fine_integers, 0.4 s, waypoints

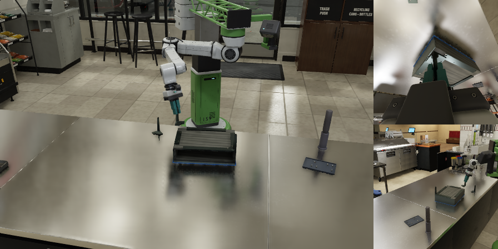R 548 -408 175, 32 12 -94, -36 93 0, 11. Base. Camera 2193 -878 965, -85 27 -45, 31 95 -1
54795,-40843,17529,-5202,27508,849,1092,0,0,0

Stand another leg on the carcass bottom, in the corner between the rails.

55409,-40343,15444,-5325,27457,914,0,-21,-9,0
